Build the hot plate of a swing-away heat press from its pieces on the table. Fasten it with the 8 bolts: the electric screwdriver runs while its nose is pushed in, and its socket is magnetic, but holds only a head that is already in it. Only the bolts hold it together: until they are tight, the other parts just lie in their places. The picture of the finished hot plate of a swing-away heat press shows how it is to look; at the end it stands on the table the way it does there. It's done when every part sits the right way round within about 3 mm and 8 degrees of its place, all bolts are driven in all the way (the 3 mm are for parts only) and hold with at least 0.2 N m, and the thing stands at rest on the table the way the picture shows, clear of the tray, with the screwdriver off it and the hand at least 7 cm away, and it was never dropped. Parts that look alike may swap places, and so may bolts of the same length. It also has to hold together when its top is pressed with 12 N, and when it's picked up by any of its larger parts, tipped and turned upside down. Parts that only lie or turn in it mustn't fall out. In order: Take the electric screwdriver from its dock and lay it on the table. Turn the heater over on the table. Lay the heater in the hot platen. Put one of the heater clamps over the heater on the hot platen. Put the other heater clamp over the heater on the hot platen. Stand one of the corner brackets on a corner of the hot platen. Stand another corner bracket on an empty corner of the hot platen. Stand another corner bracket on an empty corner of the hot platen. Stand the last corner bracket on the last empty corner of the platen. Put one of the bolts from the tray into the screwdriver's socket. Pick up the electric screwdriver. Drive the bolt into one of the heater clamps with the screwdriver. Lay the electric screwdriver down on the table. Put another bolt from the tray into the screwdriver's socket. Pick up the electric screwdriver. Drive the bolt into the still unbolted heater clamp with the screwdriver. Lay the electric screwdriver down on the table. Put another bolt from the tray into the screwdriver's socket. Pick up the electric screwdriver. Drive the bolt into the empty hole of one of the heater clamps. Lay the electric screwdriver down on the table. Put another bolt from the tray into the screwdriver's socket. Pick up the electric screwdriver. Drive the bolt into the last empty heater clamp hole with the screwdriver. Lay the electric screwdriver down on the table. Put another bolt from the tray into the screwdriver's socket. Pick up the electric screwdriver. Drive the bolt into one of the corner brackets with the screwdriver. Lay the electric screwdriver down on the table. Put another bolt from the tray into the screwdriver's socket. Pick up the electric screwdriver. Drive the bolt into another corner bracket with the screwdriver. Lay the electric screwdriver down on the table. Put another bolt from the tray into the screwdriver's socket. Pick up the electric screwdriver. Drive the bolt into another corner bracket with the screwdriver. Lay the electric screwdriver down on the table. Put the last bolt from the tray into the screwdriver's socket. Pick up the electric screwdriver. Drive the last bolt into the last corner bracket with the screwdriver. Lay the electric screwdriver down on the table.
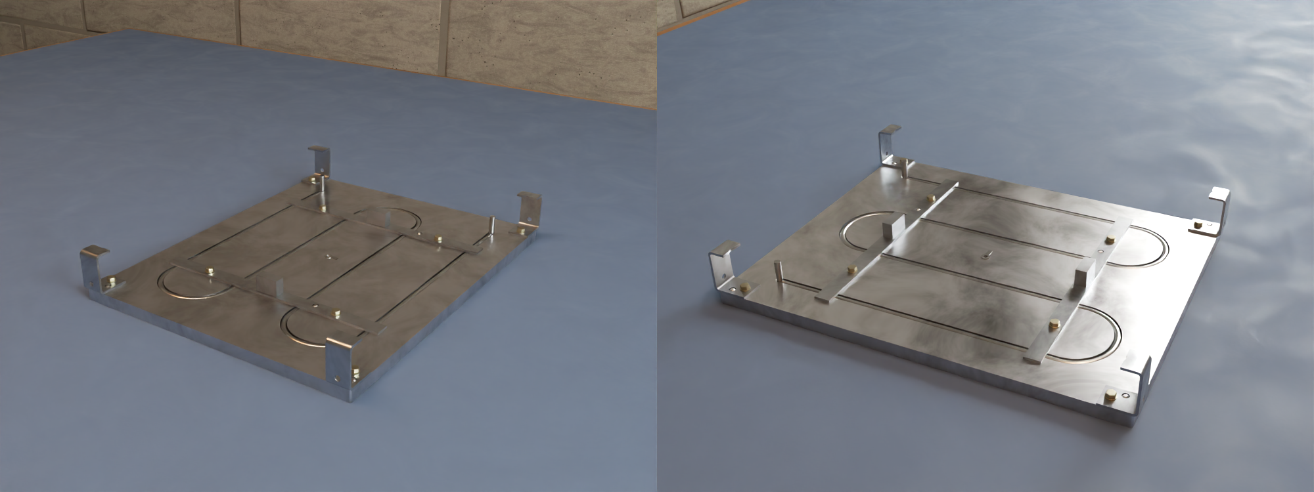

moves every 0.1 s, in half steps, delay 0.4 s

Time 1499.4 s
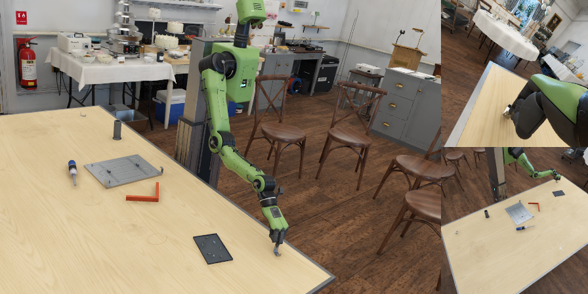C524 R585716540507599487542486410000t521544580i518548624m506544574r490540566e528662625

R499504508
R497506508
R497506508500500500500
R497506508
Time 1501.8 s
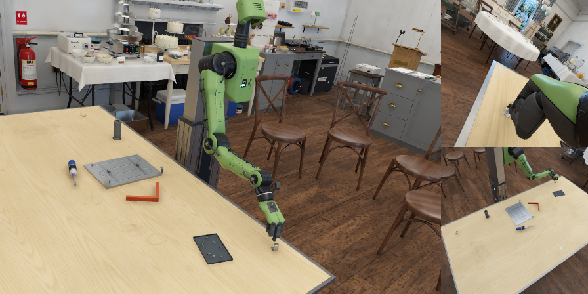C524 R583715547507599488542486410000t521544580i518548625m506544574r490540566e522666630

hold
R500500500
hold
hold
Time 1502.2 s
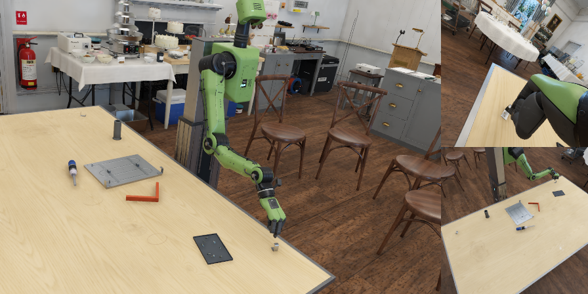C524 R583712547507599488542486410000t521544580i518548625m506544574r490540566e522667630

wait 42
R500496500
R500488502
R500488502
R500494502
hold
hold
hold
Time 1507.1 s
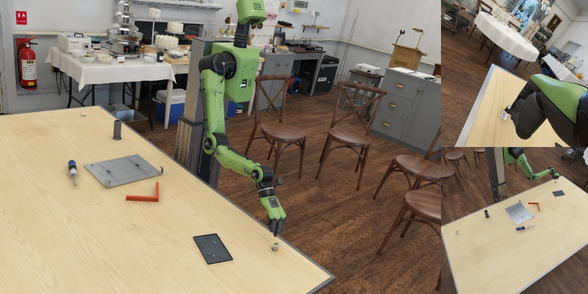C524 R583710547507599488542486410000t521544580i518548625m506544574r490540566e522667630

hold
Ri499501500
Rt499500510i498510503
Rt498490531i497530504
Rt495464542i496544502
Rt495447531i499548497
Rt497459513
Rt499477500
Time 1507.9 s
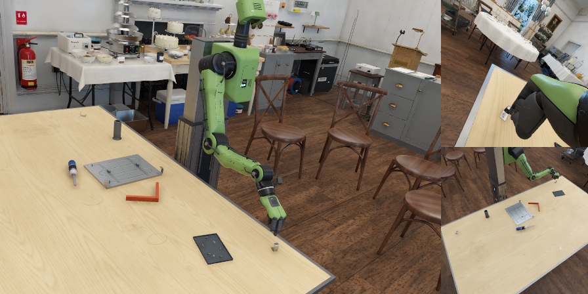C524 R583710547507599488542486410000t521544582i517549625m506544574r490540566e522667630

Rt500491498
hold
hold
hold
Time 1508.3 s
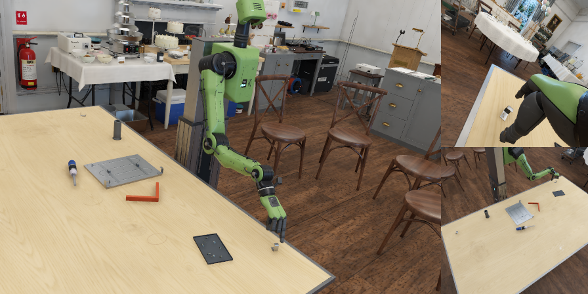C524 R583710547507599488542486410060t515497625i514599626m506544574r490540566e522667630

Rt500499500
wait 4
R500498500
R500492500
R500476500e500476500
R500460500e500456500
R500446500e500440500
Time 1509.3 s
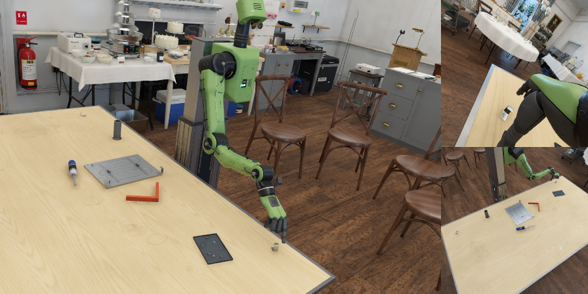C524 R583710547507599488542486410072t515488623i515604624m506544574r490540566e522667630

R500442500e500436500
R500440500e500432500
R500444500e500430502
R500452500e500434502
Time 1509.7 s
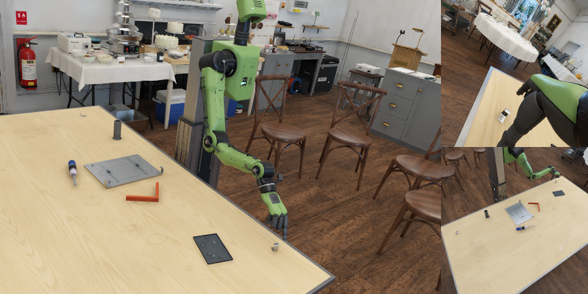C524 R583705547507599488542486410072t515488623i515604624m506544574r490540566e522663630

R500464500e500444502
R500482502e499462504
hold
hold
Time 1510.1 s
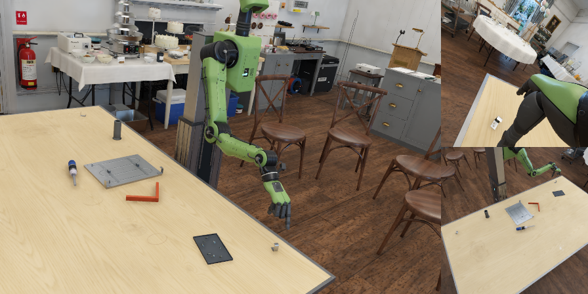C524 R583693547507599488542486410072t515488623i515604624m506544574r490540566e522652630

hold
hold
hold
hold
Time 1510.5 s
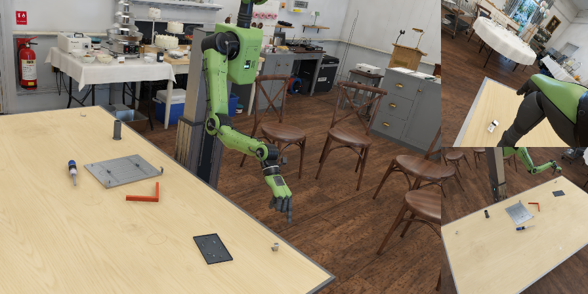C524 R583688547507599488542486410072t515488623i515604624m506544574r490540566e522645630

R495502507498498502500t500509501i500493501
R484508522493492503500t500514501i500488501
R470516544487484506500t500514501i500488500
R458522566483478507500
R450524581480474509500i500491488
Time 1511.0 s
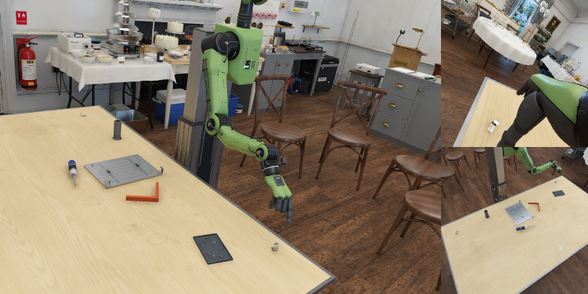C524 R583689547507599488542486410072t515488623i515604624m506544574r490540566e522645631

R447524586480474509500t500500497i501488482
R447522586482474509500t500505493i501490484
R445520586484476509500t501511485i501498492
R444518588484476509500t500511484i500497499
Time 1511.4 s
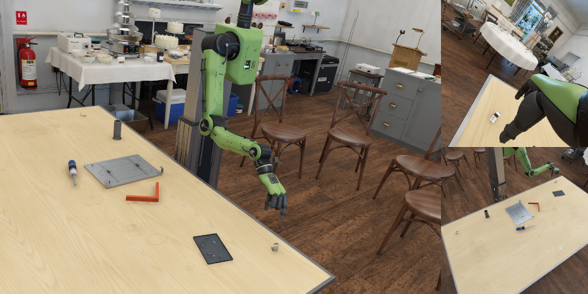C524 R578691555505598480551481416048t515504626i515590625m506544574r490540566e513650639

R442516588486476510500t500509488i500497500
R444516588488478510500t499502503i501493499m500500499
R447514586490480510500t500510500i502487496m500500497r500500498
R447514586492480511500t500501498i500501500m500500501r500500501
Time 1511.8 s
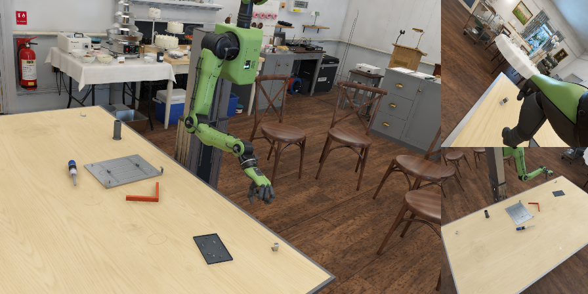C524 R566696572503595468567474430036t516510618i516577607m506544574r490540566e496655655

R447514586494482511500r500500501
R444516588494482509500m500500502
R444516590496484510500t500499499
R444518588498486510500
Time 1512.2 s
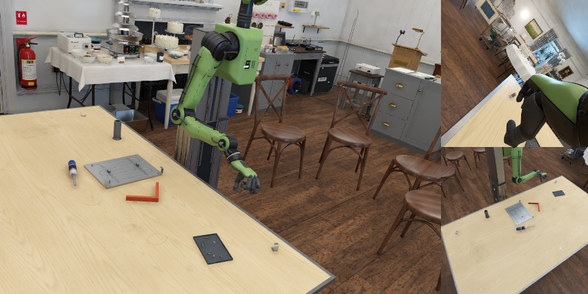C524 R555698590502592460579474445023t516519611i517570606m506544573r490540565e480653670

R443520584500488510500
R447522572502490511500
R458518556503492509500
R474512536
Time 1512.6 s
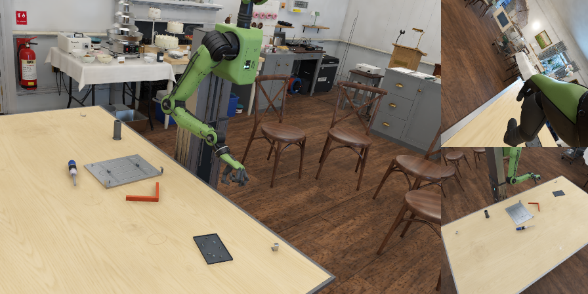C524 R543701608501590456588478457025t516519606i516575607m506544575r490540566e467646684

R487504518
hold
hold
hold
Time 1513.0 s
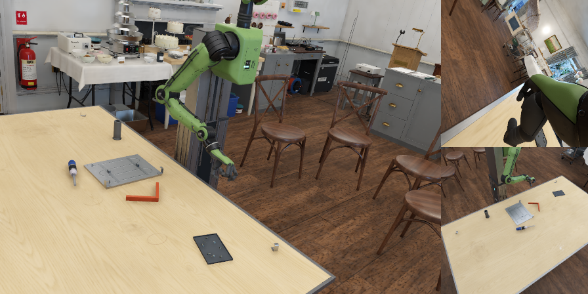C524 R533706623498590457592485464025t516519606i516575607m506544575r490540566e459639694

hold
hold
B504500500
B511500501
B518500502
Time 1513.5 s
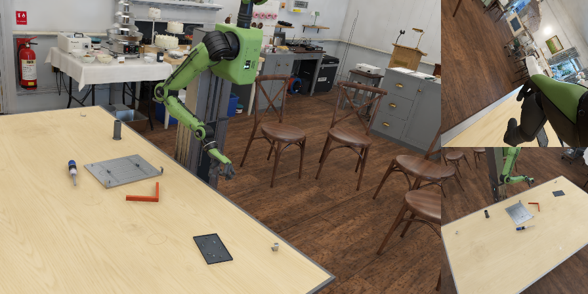C524 R532706625498590457592485464025t516519606i516575607m506544575r490540566e458638696

R505502497 B525500502
R505502497500500502500 B532500503
B539500503
R504500499 B544500504
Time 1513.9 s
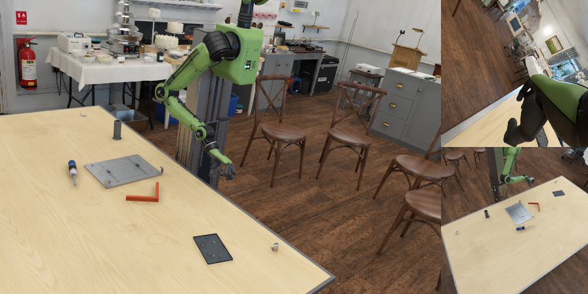C524 R533706624498590457592485464025t516519606i516575607m506544575r490540566e459638694

R504500501500500500500 B549500505
B554500505
B560500505
R502500498 B564500506
